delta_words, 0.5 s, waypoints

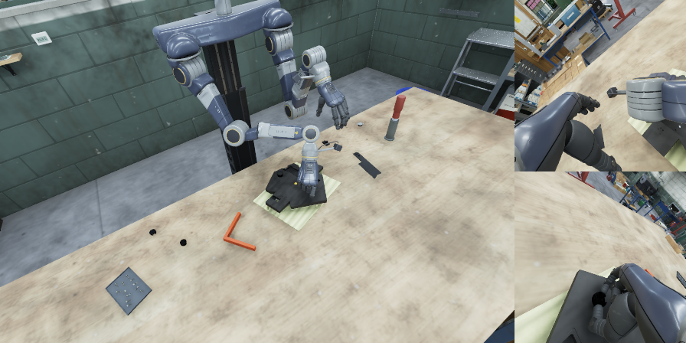R 128 773 672, 0 100 2, -21 2 -98, 10, tips 18 29 106, 17 65 108, 6 45 65, -10 42 57, -21 41 52. L 213 550 844, 0 100 0, -51 0 86, 96, tips 15 12 123, 21 -106 124, 4 -106 125, -13 -107 122, -28 -104 102. Base. Camera 829, -8 68 73, 99 12 0

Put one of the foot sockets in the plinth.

R down 2 away 1 tipnear 1 close 10t500502499i501495498m500500500r500500500l501499501 L right 0
